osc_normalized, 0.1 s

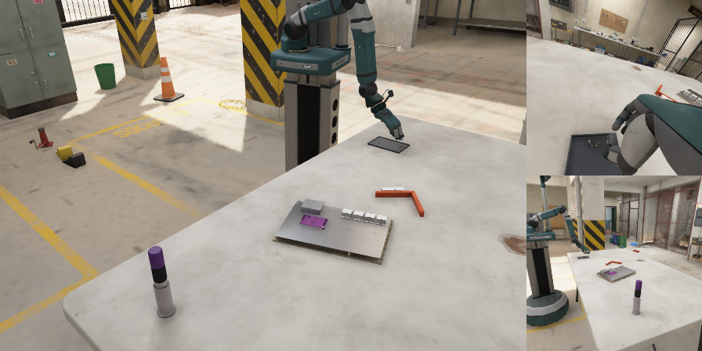R 193 539 50, -27 26 -93, 69 72 0, 2, tips 17 35 106, 18 59 108, 6 44 74. Base. Camera 1900 982 815, -74 -48 -48, -53 85 -4

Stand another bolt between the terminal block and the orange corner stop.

[-0.073, 0.022, -0.001, 0.001, 0.002, 0.037, 0.97, 0.000, 0.000, 0.000, 0.000, 0.000, 0.000, 0.000, 0.000, 0.000, 0.002, 0.000, 0.002]
